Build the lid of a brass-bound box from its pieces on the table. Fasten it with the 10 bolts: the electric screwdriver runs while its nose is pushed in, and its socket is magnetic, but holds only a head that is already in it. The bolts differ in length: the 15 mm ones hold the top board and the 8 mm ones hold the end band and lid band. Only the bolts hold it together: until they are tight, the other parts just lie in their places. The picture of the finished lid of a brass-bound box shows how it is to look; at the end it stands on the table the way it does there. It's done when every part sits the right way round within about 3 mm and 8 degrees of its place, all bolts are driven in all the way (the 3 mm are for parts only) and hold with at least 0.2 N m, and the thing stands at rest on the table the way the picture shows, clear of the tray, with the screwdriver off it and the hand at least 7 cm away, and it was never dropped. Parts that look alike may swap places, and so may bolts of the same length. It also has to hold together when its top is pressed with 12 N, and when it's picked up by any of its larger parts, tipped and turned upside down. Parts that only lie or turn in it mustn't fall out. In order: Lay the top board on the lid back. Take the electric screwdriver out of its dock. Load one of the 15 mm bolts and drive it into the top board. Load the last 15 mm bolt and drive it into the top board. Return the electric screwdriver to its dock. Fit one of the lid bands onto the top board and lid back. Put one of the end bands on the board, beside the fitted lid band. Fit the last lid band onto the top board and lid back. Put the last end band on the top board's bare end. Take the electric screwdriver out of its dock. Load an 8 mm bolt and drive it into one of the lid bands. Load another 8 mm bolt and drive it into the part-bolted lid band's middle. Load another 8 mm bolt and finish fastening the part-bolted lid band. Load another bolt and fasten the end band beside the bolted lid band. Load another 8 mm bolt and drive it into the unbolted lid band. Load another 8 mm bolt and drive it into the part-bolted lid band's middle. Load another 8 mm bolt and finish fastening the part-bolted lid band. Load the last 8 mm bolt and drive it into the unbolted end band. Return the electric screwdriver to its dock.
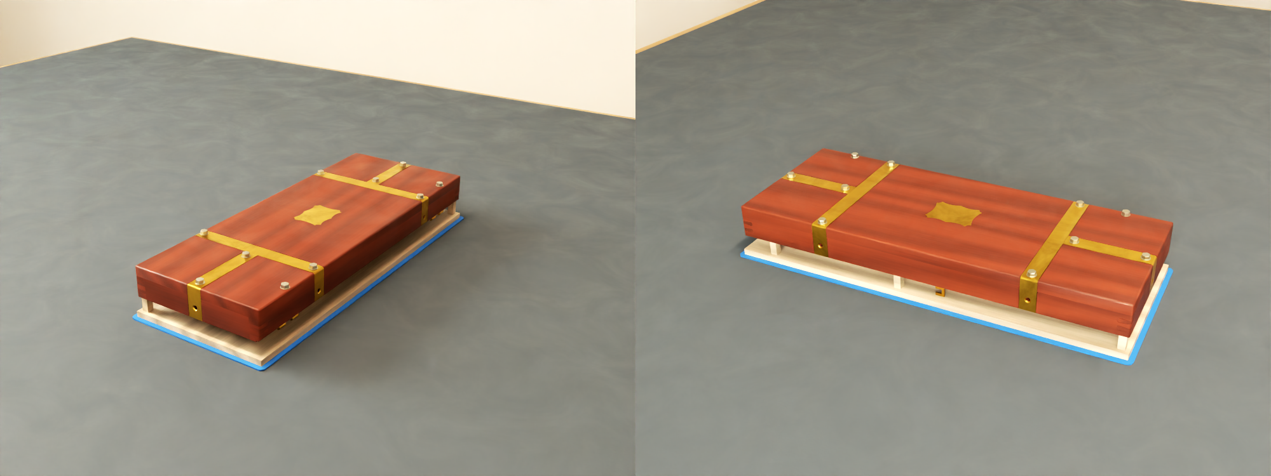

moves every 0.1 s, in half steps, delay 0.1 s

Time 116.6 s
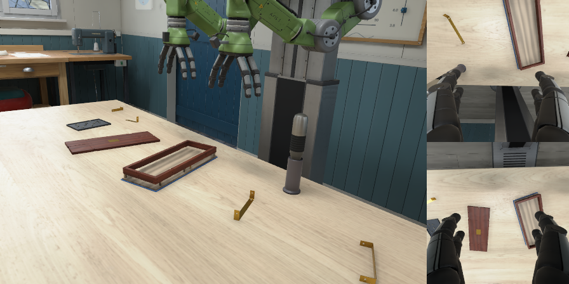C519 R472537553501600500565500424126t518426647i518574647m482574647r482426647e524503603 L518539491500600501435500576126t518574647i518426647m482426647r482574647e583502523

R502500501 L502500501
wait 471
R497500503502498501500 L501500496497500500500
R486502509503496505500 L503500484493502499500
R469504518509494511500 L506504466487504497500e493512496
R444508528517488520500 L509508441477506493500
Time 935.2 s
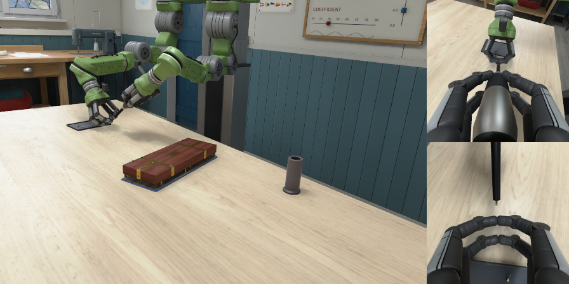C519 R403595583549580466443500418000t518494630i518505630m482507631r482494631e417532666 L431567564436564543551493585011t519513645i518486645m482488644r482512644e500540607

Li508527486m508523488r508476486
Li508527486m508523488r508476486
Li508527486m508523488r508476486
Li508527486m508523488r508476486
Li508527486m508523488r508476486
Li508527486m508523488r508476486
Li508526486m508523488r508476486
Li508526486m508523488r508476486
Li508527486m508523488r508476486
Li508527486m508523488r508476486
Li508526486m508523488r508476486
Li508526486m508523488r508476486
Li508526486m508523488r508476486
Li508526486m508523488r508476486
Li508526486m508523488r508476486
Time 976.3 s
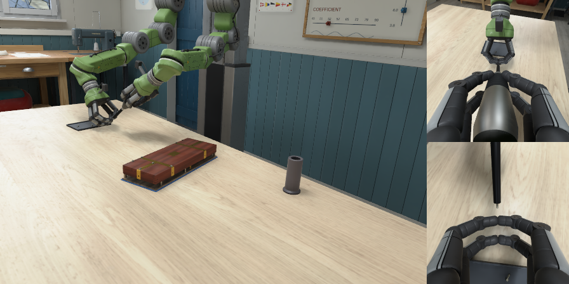C519 R402595583548581466443500418000t518495630i518506631m482506630r482493630e415521664 L430568565435563542555500584011t519513645i518486645m482488644r482512644e500520609

Li508526486m508522489r508476486
Li508526486m508522489r508476486
Li508526486m508522489r508476486
Li508526486m508522489r508476486
Li508526486m508522489r508476486
Lt497482491i508526486m508522489r508476486
Li508526486m508522489r508476486
Li508526486m508522489r508476486
Li508526486m508522489r508476487
Li508526486m508522489r508476487
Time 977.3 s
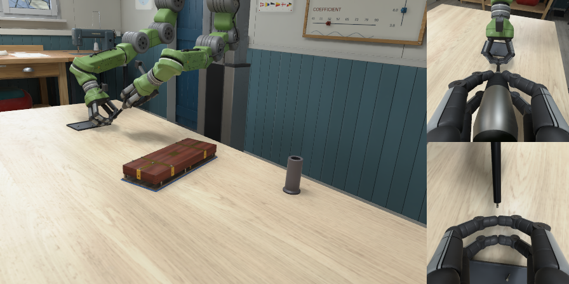C519 R402595583548581466443500418000t518495630i518506631m482506630r482493630e415521664 L430568564435563542555500584011t519513645i518486645m482488644r482512644e500520608

Li508526486m508522489r508476486
Li508526486m508522489r508476486
Li508526486m508522489r508476486
Li508526486m508522489r508476486
Li508526486m508522489r508476486
Li508526486m508522489r508476486
Li508526486m508522489r508476486
Li508526486m508522489r508476486
Li508526486m508522489r508476486
Li508526486m508522489r508476486
Li508526486m508522489r508476486
Li508526486m508522489r508476486
Li508526486m508522489r508476486
Li508526486m508522489r508476486
Li508526486m508522489r508476486
Li508526486m508522489r508476486
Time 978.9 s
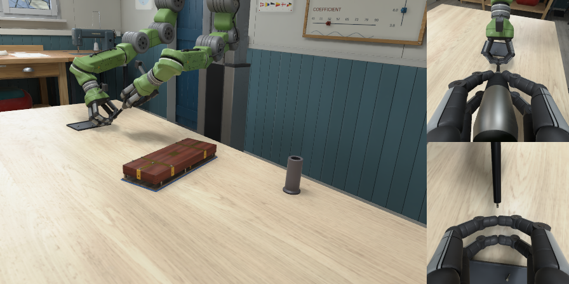C519 R402595583548581466443500418000t518495630i518506631m482506630r482493630e415521664 L430568564435563542555500584011t519513645i518486645m482488644r482512644e500520608

Li508526486m508522489r508476486
Li508526486m508522489r508476486
Li508526486m508522489r508476486
Li508526486m508522489r508476486
Li508526486m508522490r508476487
Li508526486m508522490r508476487
Li508526486m508522489r508476486
Li508526486m508522489r508476487
Li508526486m508522489r508476487
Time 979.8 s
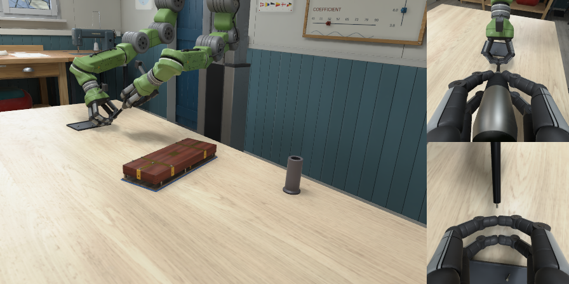C519 R402595583548581466443500418000t518495630i518506631m482506630r482493630e415521664 L430568564435563542555500584011t519513645i518486645m482488644r482512644e500520608

Li508526486m508522489r508476487
Li508526486m508522489r508476487
Li508526486m508522489r508476486
Li508526486m508522489r508476486
Li508526486m508522489r508476487
Li508526486m508522489r508476487
Li508526486m508522489r508476487
Li508526486m508522489r508476487
Li508526486m508522489r508476487
Li508526486m508522489r508476487
Li508526486m508522489r508476486
Li508526486m508522489r508476486
Li508526486m508522489r508476487
Li508526486m508522489r508476487
Li508526486m508522489r508476487
Li508526486m508522489r508476487
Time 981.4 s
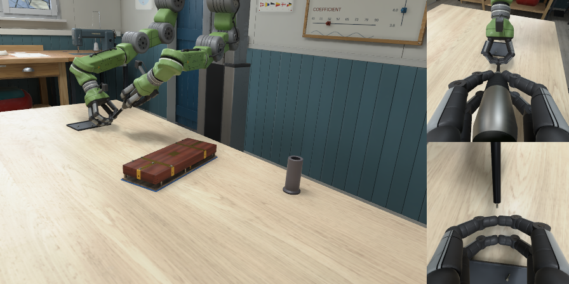C519 R402595583548581466443500418000t518495630i518506631m482506630r482493630e415521664 L430568564435563542555500584011t519513645i518486645m482488644r482512644e500520608

Li508526486m508522489r508476487
Li508526486m508522489r508476487
Li508526486m508522489r508476487
Li508526486m508522489r508476487
R499494504499496502500t500501499i500498499m500498499r500502499 L506490500498500499500i508526486m508522489r508476487
R497486503495488506500t500497500i500502500m500501500r500499500 L512480495497500497500i508526486m508522489r508476487
R495472503490476515500t500494500i500505500m500505500r500496500 L522464487495500496500i508526486m508522489r508476487e502492494
R495458506486464522500t500494500i500507500m500506500r500495500 L534446479495500493500i508526486m508522489r508476487e504492490
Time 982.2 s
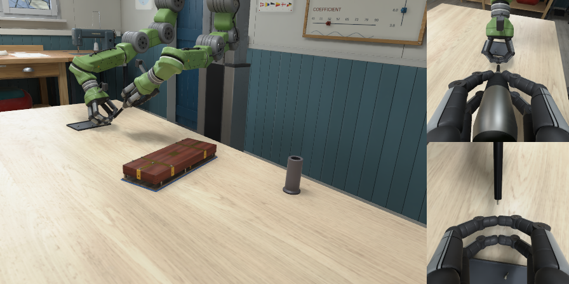C519 R402594583548581466446497416000t518494630i518506630m482506630r482493630e415520664 L431566564436564542555500584011t519513645i518486645m482488644r482512644e501519608

R492448506482452527500i500505500 L543434471492500491500i508526486m508522489r508476487e503488484
R489448506479444530500 L551430465491500489500i508526486m508522489r508476487e506482478
R488456505478440531500 L558438458491500489500i508526486m508522489r508476487
R488468505481438531500 L563452454489500488500i508526486m508522489r508476487e506476471
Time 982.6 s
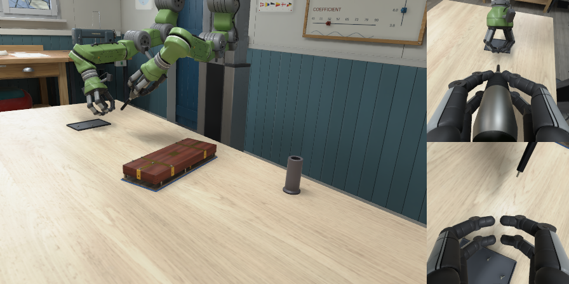C519 R400584584542586471479478405007t518488630i518512630m482512630r482488630e417519665 L440554557440570538555502584011t519513645i518486645m482488644r482512644e502516606

R486480504482436530500 L571468448488500484500i508526486m508522489r508476487
R486488504484436528500 L578482443488498484500i508526486m508522489r508476487
R486492504485436529500 L581488440486498483500i508526486m508522489r508476486
R486498507486436528500 L584494440486500483500i508526486m508522489r508476486
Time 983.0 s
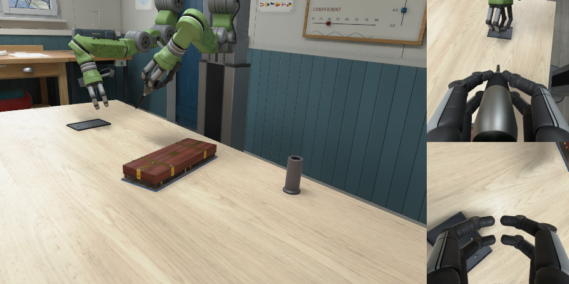C519 R397579584535591476531465411008t518488630i518512630m482512630r482488630e418520664 L455547545447579531554503584011t519513645i518486645m482488644r482512644e504511600

R486496507488434526500 L585494441485500484500i508526486m508522489r508476487
R488498505489434525500 L584496443485498484500i508526486m508522489r508476487
R489498506492434525500 L583500444486498483500i508526486m508522489r508476487
R489498506492432525500 L580504445486498483500i508526486m508522489r508476486e516484469
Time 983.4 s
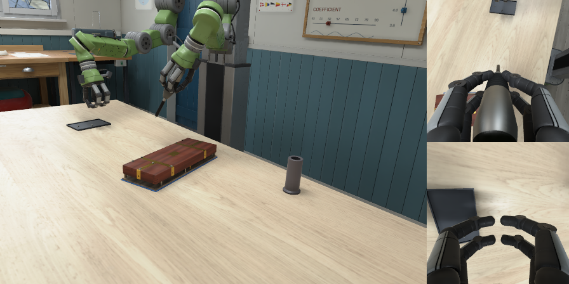C519 R393579585526595483575469441008t518488630i518512630m482512630r482488630e418521662 L473548532456587522554506584011t519513645i518486645m482488644r482512644e508507593

R486504507493432523500 L577508448485498484500i508526486m508522489r508476486e515486473
R486512507494432522500e502500489 L574514451485500484500i508526486m508522489r508476486e517494475
R486522507497432521500 L566520457486500485500i508526486m508522489r508476487
R486530507499430520500 L554522465489500488500i508526486m508522489r508476487
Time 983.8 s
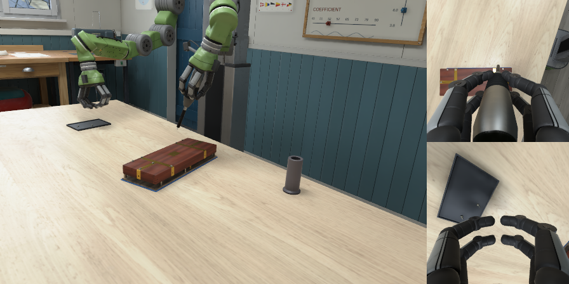C519 R390581586517598489598482488008t518488630i518512630m482512630r482488630e419523660 L490551519466593514554507584011t519513645i518486645m482488644r482512644e511505587

R488546508500434518500 L537526479494498492500i508526486m508522489r508476487
R488550505501438517500 L516524490494498495500i508526486m508522489r508476486
R492548506501448514500 L506518500i508526486m508522489r508476486
R495538506499462510500 L500510503i508526486m508522489r508476486
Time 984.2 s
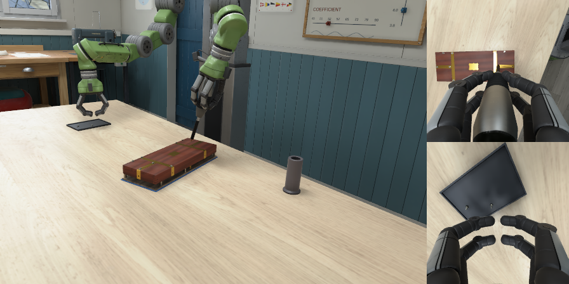C519 R387590587507600495593495536008t518488630i518512630m482512630r482488630e419525658 L498557513472596509554508584011t519513645i518486645m482488644r482512644e513509584

R498528506500480506500 L500502503i508526486m508522489r508476487
R499516504500492503500 Li508526486m508522489r508476487
R500508503 Li508526486m508522489r508476486
Li508526486m508522489r508476486
